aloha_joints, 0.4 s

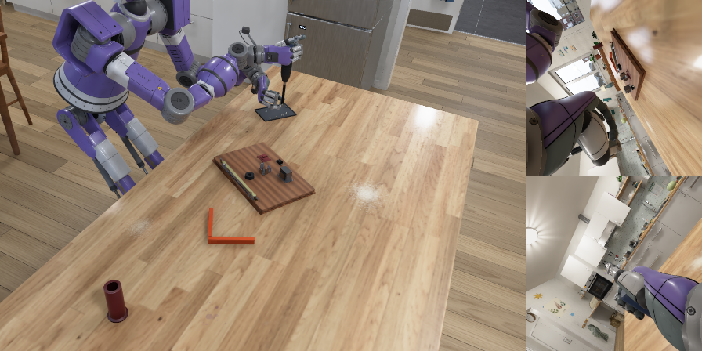R joints 88 -3 -68 90 -21 -49 158, 580 262 1108, 34 94 8, 94 -34 2, 0, tips 67 94 80, 22 42 81, 5 40 79, -11 37 76. L joints 31 20 8 111 77 -49 -132, 570 205 890, 98 -2 -19, 2 100 -2, 0, tips 18 -39 106, 20 -51 108, 7 -45 63, -10 -44 55. Torso joints 382. Base. Camera 1054 -1205 1717, -28 74 -62, 91 41 8
[0.537, 0.350, 0.138, 1.931, 1.343, -0.854, -2.304, 0.00, 0.018, -0.039, 0.106, 0.020, -0.051, 0.108, 0.007, -0.045, 0.063, -0.010, -0.044, 0.055, 1.541, -0.049, -1.178, 1.572, -0.368, -0.854, 2.765, 0.00, 0.067, 0.094, 0.080, 0.022, 0.042, 0.081, 0.005, 0.040, 0.079, -0.011, 0.037, 0.076, 0.382, 0.000, 0.000, 0.000]

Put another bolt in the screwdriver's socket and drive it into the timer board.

[0.535, 0.349, 0.137, 1.926, 1.348, -0.852, -2.313, 0.00, 0.018, -0.044, 0.104, 0.020, -0.047, 0.106, 0.007, -0.044, 0.063, -0.010, -0.043, 0.055, 1.547, -0.048, -1.179, 1.575, -0.354, -0.862, 2.756, 0.00, 0.064, 0.095, 0.080, 0.022, 0.043, 0.075, 0.005, 0.041, 0.074, -0.011, 0.037, 0.072, 0.382, 0.000, 0.000, 0.000]
